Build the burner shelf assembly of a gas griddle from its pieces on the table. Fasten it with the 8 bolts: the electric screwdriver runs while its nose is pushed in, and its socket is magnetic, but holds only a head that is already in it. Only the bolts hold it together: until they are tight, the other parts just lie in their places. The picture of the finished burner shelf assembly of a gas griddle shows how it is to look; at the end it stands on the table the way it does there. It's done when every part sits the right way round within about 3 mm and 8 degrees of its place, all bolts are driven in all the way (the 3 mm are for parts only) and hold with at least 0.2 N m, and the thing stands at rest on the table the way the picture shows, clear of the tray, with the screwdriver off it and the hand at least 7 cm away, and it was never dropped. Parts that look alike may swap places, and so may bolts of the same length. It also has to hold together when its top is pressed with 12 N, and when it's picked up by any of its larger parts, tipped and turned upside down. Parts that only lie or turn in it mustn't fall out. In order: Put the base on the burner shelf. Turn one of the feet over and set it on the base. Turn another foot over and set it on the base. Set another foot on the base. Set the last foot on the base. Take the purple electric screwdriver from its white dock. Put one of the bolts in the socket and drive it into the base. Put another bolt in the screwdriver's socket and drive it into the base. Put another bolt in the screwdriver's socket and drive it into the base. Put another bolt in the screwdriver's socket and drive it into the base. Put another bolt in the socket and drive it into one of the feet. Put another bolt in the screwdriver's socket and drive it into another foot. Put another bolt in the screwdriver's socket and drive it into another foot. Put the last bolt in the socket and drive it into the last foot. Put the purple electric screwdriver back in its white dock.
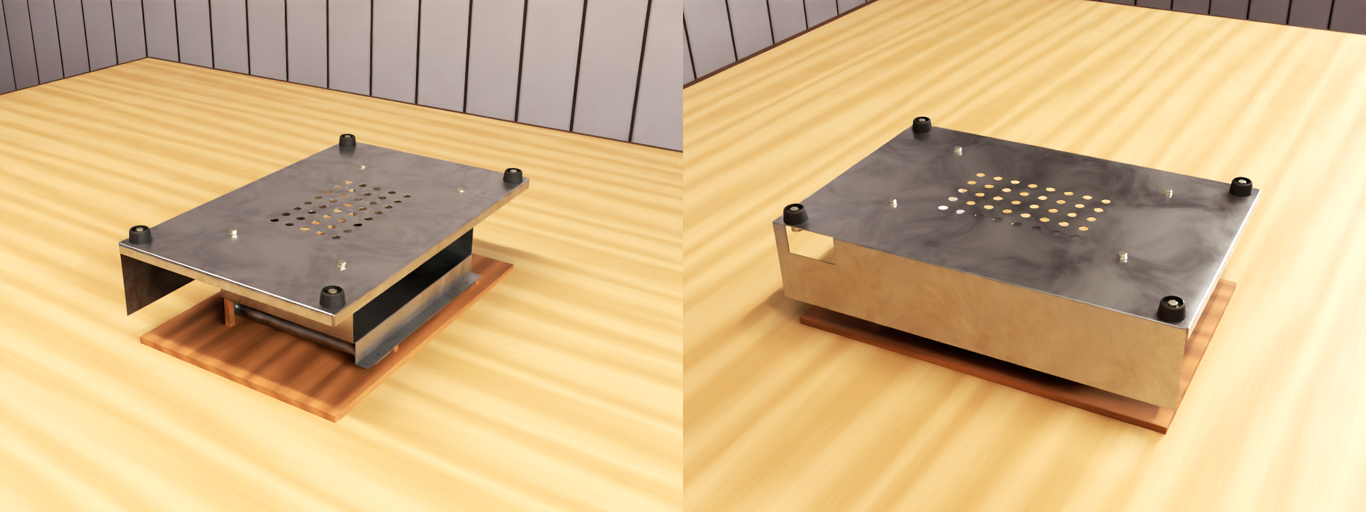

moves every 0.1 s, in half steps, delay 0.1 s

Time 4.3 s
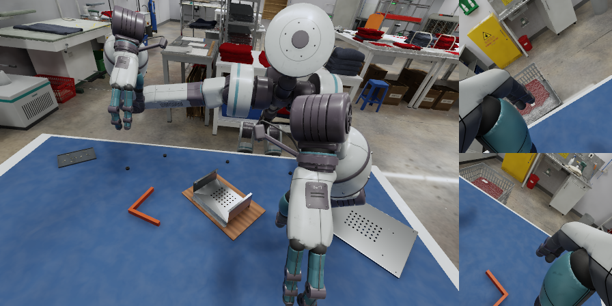C536 R429583406500600500497500400119t521487652i530630654m506630655e392614496 L532594304500600500503500600119t521514652i530370654m506370654e600619376

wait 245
L500502500
hold
R500502500
hold
Re503498507 Le505492507
hold
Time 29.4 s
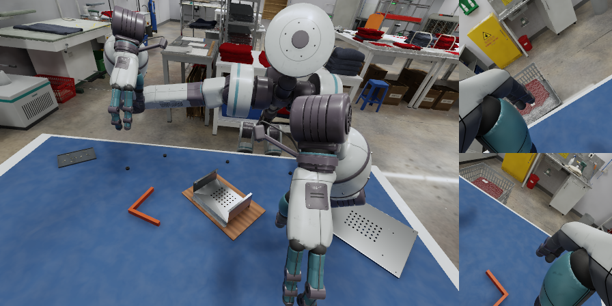C536 R429583406500600500497500400119t521487652i530630654m506630655e392614496 L532594304500600500503500600119t521514652i530370654m506370654e600620376

Le504490511
L500508500
Re507494509 Le506488511
Le508492511
Le508484513
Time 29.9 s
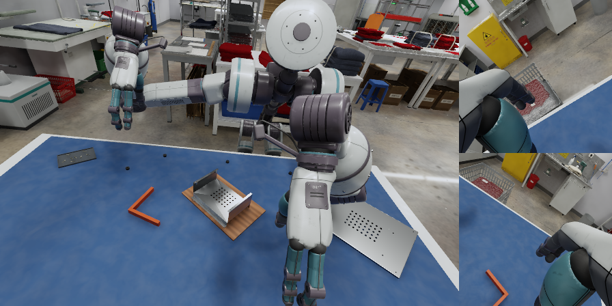C536 R429583406500600500497500400119t521487652i530630654m506630655e393613498 L532595304500600500503500600119t521514652i530370654m506370654e601618378

hold
R500502500e511498510 Le508488513
Re512496512 L500504498e508486515
Re514492512 Le509480520
Re516496512 Le509484520
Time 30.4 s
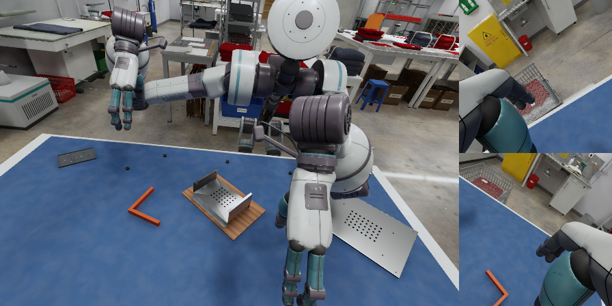C536 R429583406500600500497500400119t521487652i530630654m506630655e395612501 L532594303500600500503500600119t521514652i530370654m506370654e603614381

Re516496512 Le509482520
Re518494515 Le509482520
Re518494515 L500504500e509480520
R500502500e520492517 Le509480520
Re520492517 Le509478522
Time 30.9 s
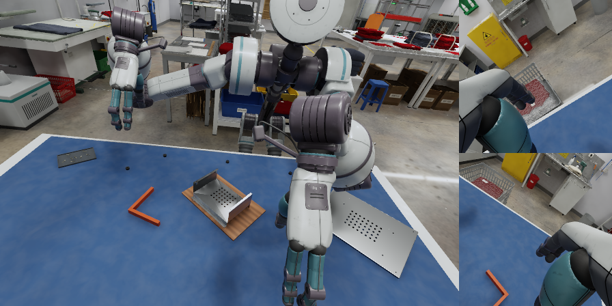C536 R429583406500600500497500400119t521487652i530630654m506630655e399610504 L532594304500600500503500600119t521514652i530370654m506370654e605609385

Re522490517 Le509474522
Re524490518 L500502500e509472523
Re523488520 Le509470523
Re525488520 Le508468525
Re525486520 Le508466527
